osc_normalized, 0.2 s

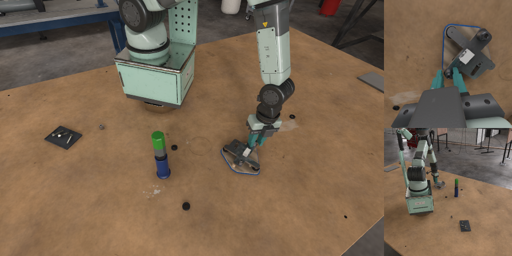R 170 436 49, 1 0 -100, 42 -91 0, 25. Camera 656 319 605, -65 -16 -75, -27 96 3

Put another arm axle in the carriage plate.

[0.006, -0.001, 0.038, 0.000, 0.000, 0.000, 0.46]
